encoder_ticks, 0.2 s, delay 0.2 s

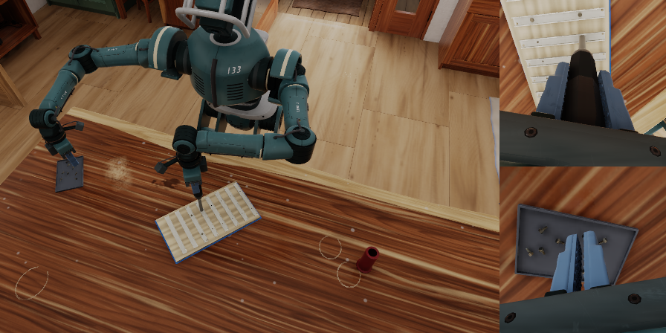R joints 55 77 -57 91 -91 86 -139, 429 -460 59, 3 11 -99, 48 87 11, 5. L joints 95 22 -86 96 -85 95 15, 446 43 165, 1 0 -100, -86 -51 0, 28. Torso joints 301. Base. Camera 978 407 1072, -57 -20 -80, -32 95 -1
2673,2923,1397,3085,1008,3026,463,5,3130,2297,1067,3135,1084,3127,2215,28,301,0,0,2048

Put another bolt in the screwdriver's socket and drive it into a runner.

2729,2917,1294,2990,961,2997,324,8,3129,2297,1058,3136,1082,3122,2214,0,299,0,0,2048
